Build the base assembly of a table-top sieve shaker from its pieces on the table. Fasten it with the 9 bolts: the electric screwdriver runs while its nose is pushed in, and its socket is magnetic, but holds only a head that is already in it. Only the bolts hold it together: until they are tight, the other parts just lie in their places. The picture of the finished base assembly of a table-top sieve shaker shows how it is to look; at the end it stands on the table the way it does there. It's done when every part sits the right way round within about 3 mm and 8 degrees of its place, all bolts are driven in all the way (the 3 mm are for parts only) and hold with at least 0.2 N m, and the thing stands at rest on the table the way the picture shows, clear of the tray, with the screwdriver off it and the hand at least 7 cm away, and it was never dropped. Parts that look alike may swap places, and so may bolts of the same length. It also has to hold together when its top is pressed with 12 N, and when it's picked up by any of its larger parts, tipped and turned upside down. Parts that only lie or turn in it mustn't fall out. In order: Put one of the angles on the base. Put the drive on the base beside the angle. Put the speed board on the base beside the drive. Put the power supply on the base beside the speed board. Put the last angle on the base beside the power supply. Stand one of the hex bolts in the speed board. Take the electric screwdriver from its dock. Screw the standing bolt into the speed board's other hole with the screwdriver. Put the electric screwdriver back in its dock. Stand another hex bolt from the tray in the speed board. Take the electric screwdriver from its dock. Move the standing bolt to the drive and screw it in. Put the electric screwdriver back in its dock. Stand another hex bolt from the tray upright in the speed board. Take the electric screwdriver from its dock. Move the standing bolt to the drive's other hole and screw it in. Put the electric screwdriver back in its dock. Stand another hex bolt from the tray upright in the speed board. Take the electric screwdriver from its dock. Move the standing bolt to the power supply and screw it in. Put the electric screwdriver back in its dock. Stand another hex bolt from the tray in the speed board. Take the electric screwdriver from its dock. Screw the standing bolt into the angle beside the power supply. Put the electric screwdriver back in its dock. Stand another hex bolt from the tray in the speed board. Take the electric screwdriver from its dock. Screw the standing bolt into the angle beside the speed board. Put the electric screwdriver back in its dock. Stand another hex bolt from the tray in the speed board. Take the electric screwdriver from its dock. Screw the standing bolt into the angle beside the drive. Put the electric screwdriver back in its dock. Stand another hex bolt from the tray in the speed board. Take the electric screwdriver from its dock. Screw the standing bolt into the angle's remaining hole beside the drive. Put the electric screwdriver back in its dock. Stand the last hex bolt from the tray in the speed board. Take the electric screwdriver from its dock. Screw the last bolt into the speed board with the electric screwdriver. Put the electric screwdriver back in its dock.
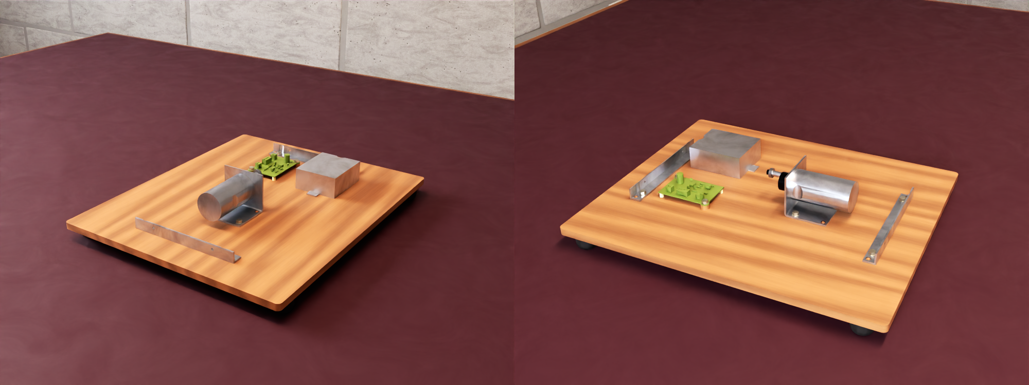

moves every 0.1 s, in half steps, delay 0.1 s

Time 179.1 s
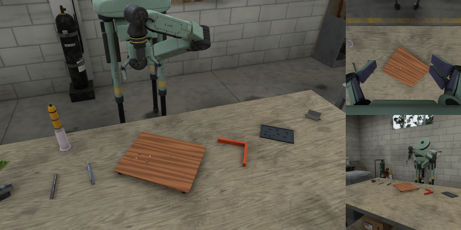C536 R468622487500600500596500527120e531600538

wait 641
R500502500
hold
Re507488501
Re510480501
hold
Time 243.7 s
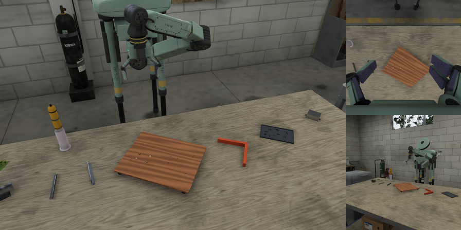C536 R467622487500600500596500527120e532598538

Re508486502
R500498500
hold
R500500500
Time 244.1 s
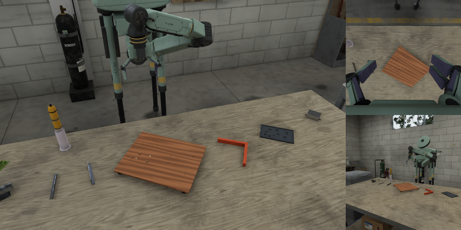C536 R467622487500600500596500527120e533596539

hold
R500500500
hold
hold
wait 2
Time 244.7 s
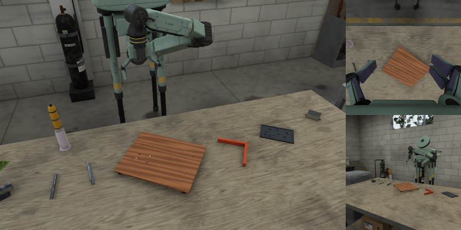C536 R468622487500600500596500527120e533596539

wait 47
R500496500e498492505
R499494498e496482509
R497494495e493476508
R492496491e491476505
R483508478500498500500
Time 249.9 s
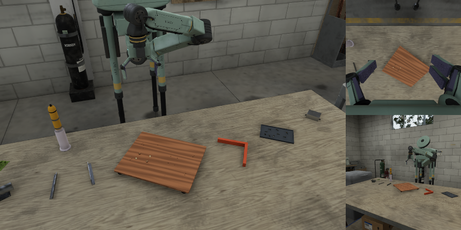C536 R467621486500600500596500527120e531591540

R473522465500498500460
R460540449500498500460
R451556438500496500460
R448562433498496501460
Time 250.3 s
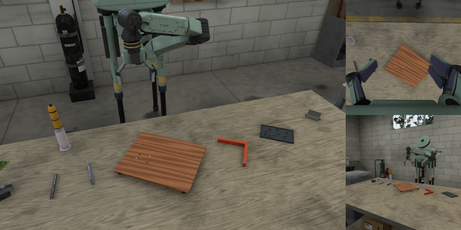C536 R460627477500600501596500529108e526592530

R447564431498496501460e463512438
R446564429498498501460
R445564428497498499460
R445564428498496501460
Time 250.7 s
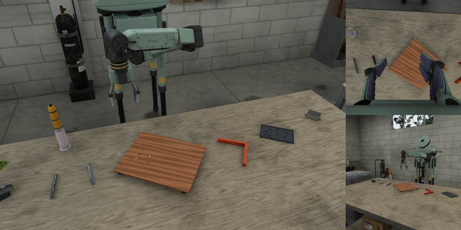C536 R447643461500600501595499531066e517595515

R446564429498496501460
R445564432497496502460
R445564432496496500466
R445564432497496499500
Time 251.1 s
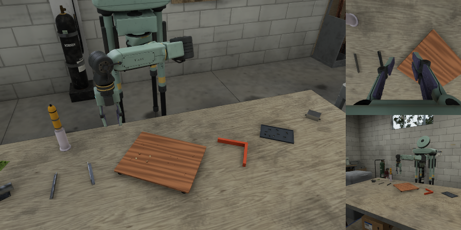C536 R436655448500600501594500534034e505602502

R446566434
R447562436498498501500
R448558433498496501500
R452554435
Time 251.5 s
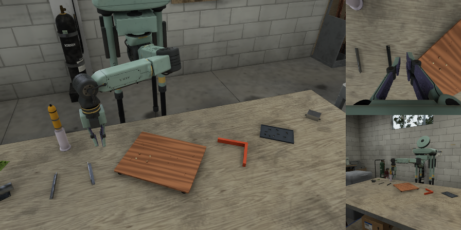C536 R424669434500600501593499536014e490610492

R457550444497498502500
R467538459497498502500
R479524475498498501500
R490512487
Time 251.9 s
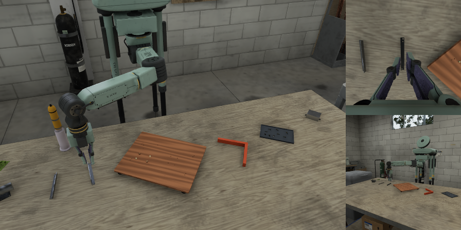C536 R416679423500600501593500538014e479616487

hold
hold
hold
hold
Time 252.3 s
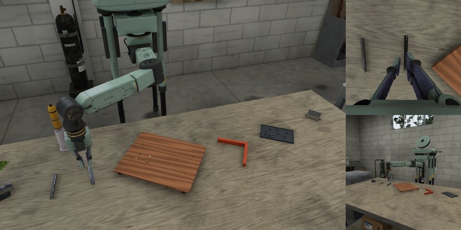C536 R415679422500600500592500538014e479616487

hold
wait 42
R500506500
R503512501
R504520500
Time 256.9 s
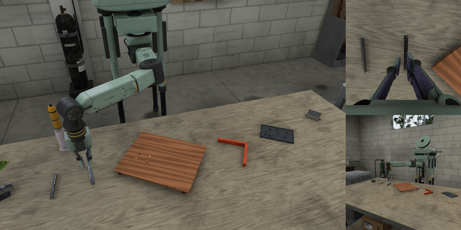C536 R415681422500600500593500538014e479617487

R505526497
R503532498
R502534499
R502530499
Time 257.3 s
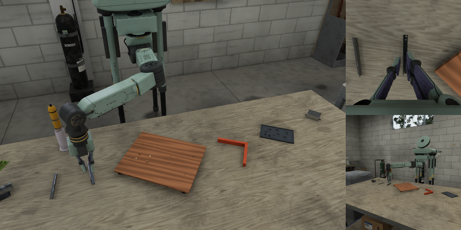C536 R416687422500600501592500538014e479620486

R502522499
R500512500
R500506500
hold
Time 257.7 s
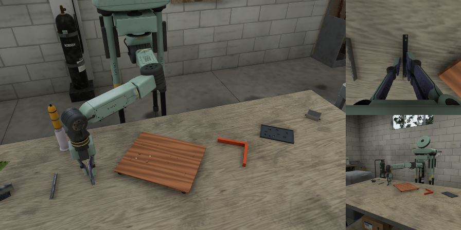C536 R416690422500600500592500538014e479622486

hold
R500500500500500500486
hold
hold
hold
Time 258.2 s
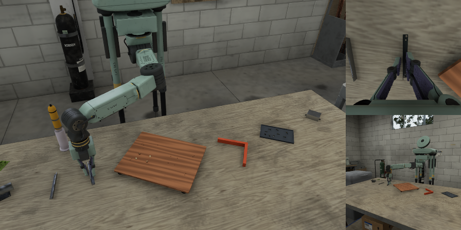C536 R416690422500600500592500538004e479622486

hold
hold
hold
hold
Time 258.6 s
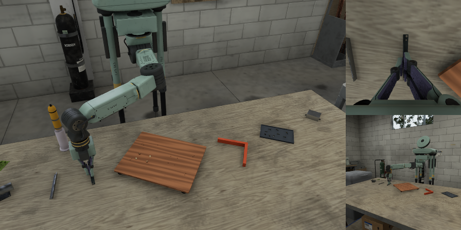C536 R416690422500600500592500538001e479622486

hold
hold
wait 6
R499496498
R499490498
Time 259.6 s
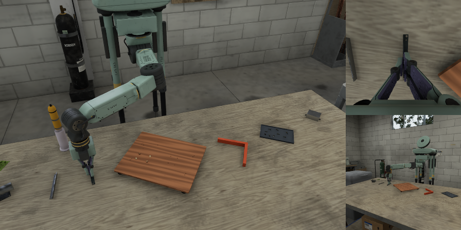C536 R416690422500600500592500538000e479622486

R500484500
R505478502500496500500
R513472502500492500500
R527468508500484500500
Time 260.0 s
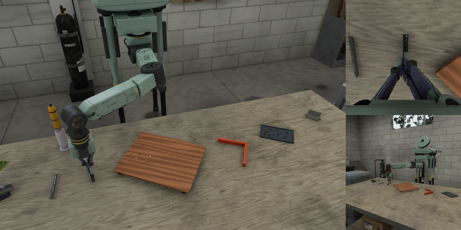C536 R418686422500600500591500541000e480619487

R547468517500476500500
R566474527500466500500
R580482531502460499500
R589490535502456499500
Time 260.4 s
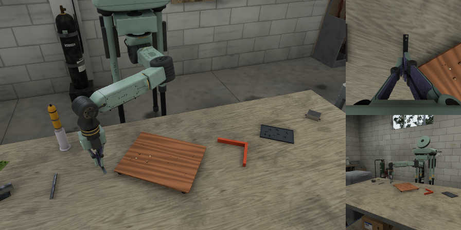C536 R431680427500600500579500561000e493615492

R597494537502454499500
R598496539503456501500
R597496537503456501500
R597496537500454500500
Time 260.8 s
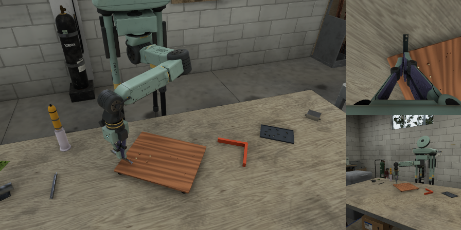C536 R452679435500600500554500584000e511612503

R599494541500454500500
R602496541502454499500
R595498538502456499500
R594498536502456499500
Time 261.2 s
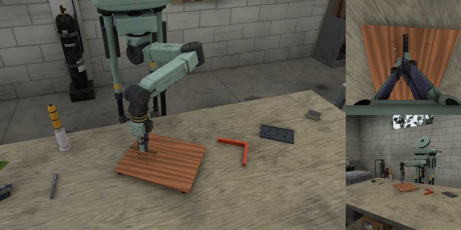C536 R476678444500600500518500598000e524609517

R596494535502454499500
R599492536500454500500
R598494539500456500500
R596496540502456499500
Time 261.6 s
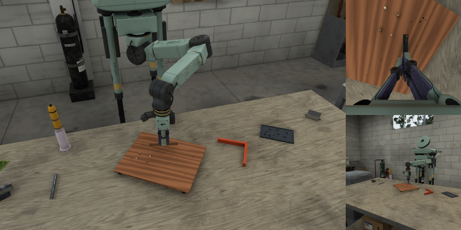C536 R495677451500600500488500599000e533607532

R597494537502456499500
R599496533500454500500
R597498530500454500500
R594498532502456499500
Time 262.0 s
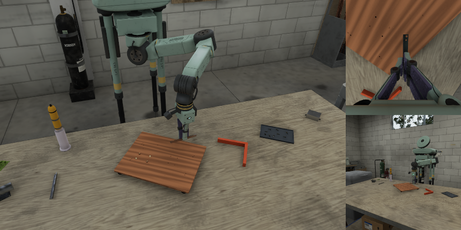C536 R516676458499600500455500589000e539606545

R593496535502456499500e510488545
R593496535500456500500
R596496535500456500500
R596494535499454498500
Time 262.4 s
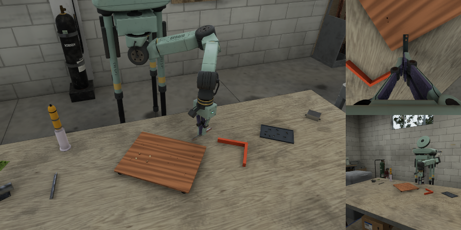C536 R537675465499600500428499569000e541604555

R589494535501456497500
R588494533502458499500
R579498529500464500500
R561500523499472498500
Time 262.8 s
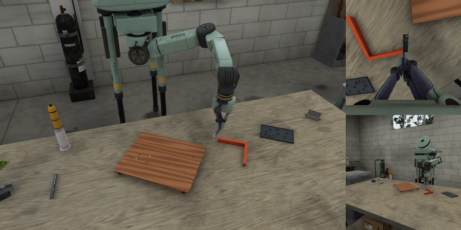C536 R556674472499600500410499544000e542604560

R540498514499480498500
R520498507502488499500
R509500504
hold
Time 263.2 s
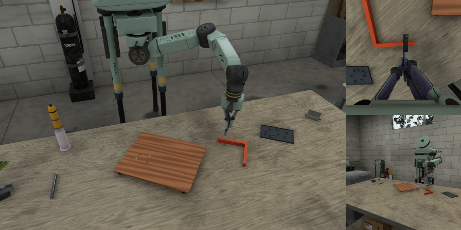C536 R562674474500600501406499535000e542604561

hold
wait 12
B501499500
B503495500
B506489500
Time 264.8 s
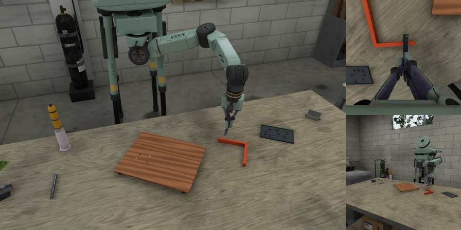C536 R561674473500600501406499535000e542604561

B510482500
B514476500
R499500498 B518471500
B520467500
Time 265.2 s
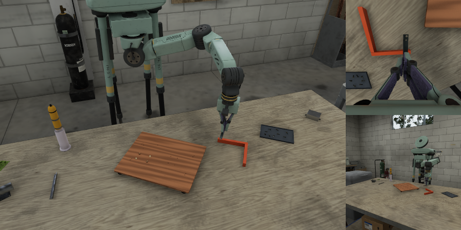C536 R553674465500600501406499535000e534604552

B522464500
B523461500
B524460500
B524460500
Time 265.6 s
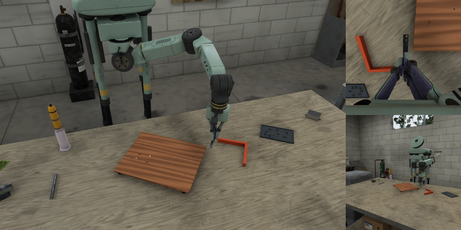C536 R540674451500600501406500535000e520604538

B524460500
B522462500
B520465499
R500498500498500501500 B519469499
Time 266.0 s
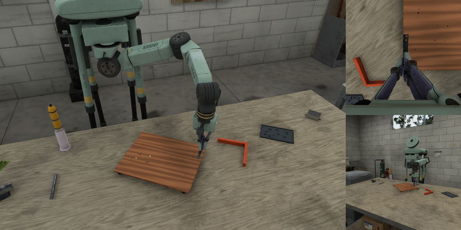C536 R526674436500600501406500535000e507604524

B516473500
B513479500
R502500503 B509485500
B505492500
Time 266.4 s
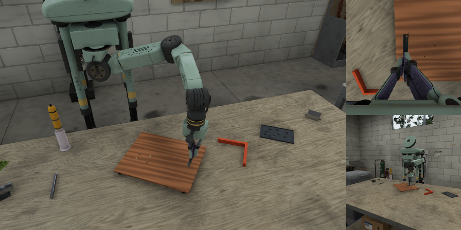C536 R518674427500600500406500535000e499604516

hold
hold
hold
hold
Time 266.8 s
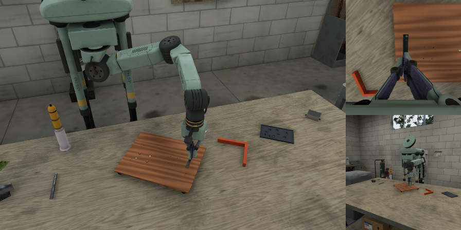C536 R518674428499600500406499535000e499605515

hold
hold
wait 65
R498504501
R494518501
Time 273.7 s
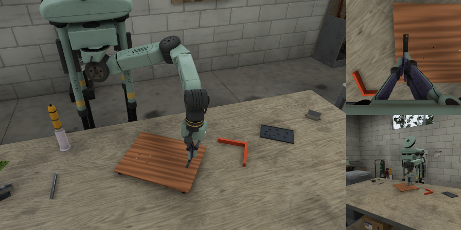C536 R518674428499600500406499535000e499605515

R491532500497500499500
R494538501
R497534502
R498526501
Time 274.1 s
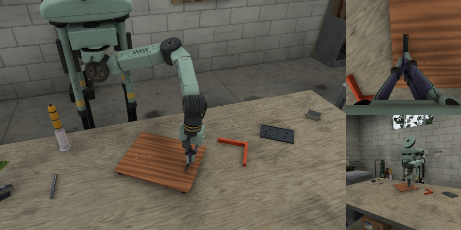C536 R517682428500600499406500535000e500608516

R500520500
hold
hold
hold
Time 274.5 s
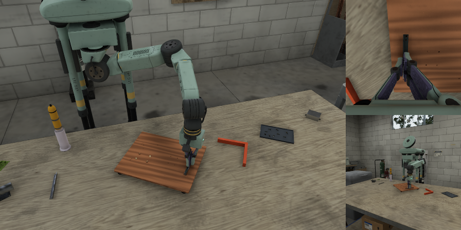C536 R517684428500600499406500535000e500609516

hold
hold
hold
hold
hold
hold
hold
hold
hold
hold
hold
hold
hold
hold
R502498499
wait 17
R500502500
R500504500
